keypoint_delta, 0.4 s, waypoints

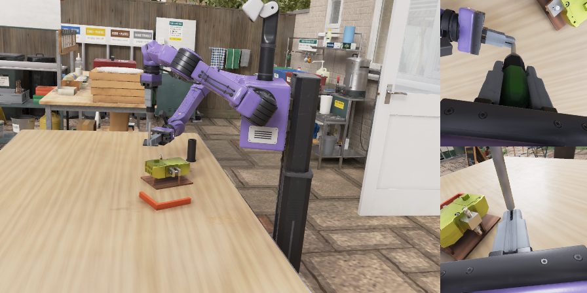R -265 451 1713, -40 16 -90, -91 0 41, 2. L -268 281 1703, 0 100 0, -30 0 -95, 32. Base. Camera 1320, 2 25 97, 100 -7 0

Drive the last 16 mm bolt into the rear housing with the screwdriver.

R501500501503500497495501501 L500500500502500504499500493 B500500499
